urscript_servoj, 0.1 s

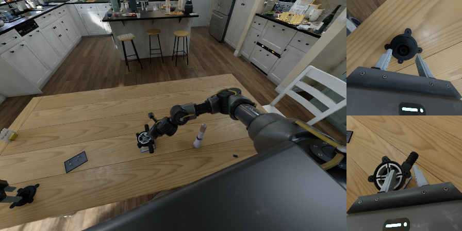R joints 64 25 -97 107 -31 -47 -81, 520 -14 872, 50 44 -74, 66 -75 0, 46. L joints 77 64 -118 57 -52 16 36, 436 677 816, 0 0 -100, 80 60 0, 64. Torso joints 800. Base. Camera 121 -26 1489, 59 -22 -78, -35 -94 0
servoj([1.1120, 0.4356, -1.6931, 1.8734, -0.5331, -0.8163, -1.4191]) # right
rq_move(148) # right
servoj([1.3436, 1.1151, -2.0663, 0.9883, -0.9078, 0.2743, 0.6336]) # left
rq_move(106) # left
set_torso([0.800])
set_base([0.000, 0.000, 0.0000])

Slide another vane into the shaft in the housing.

servoj([1.1136, 0.4327, -1.6915, 1.8825, -0.5433, -0.8250, -1.4079]) # right
set_base([0.000, 0.000, 0.0001])
